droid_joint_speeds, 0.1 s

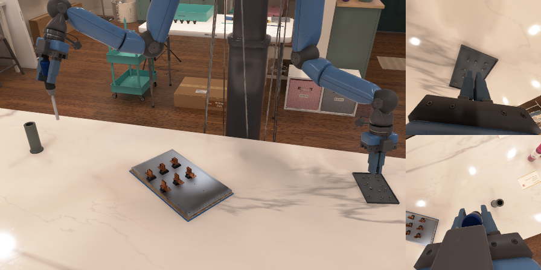R joints 54 15 108 19 -100 -35, 431 -580 301, 48 -11 -87, -21 -98 1, 36. L joints 49 -4 92 5 -77 -27, 332 480 53, 18 8 -98, -39 92 0, 9. Torso joints 785. Camera 1369 166 747, -83 -20 -52, -24 97 0

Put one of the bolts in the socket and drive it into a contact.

[-0.36, -0.43, 0.66, -0.10, -0.15, 0.25, 1.00, 0.03, 0.04, -0.23, 0.01, 0.18, -0.05, 0.90, 0.000]
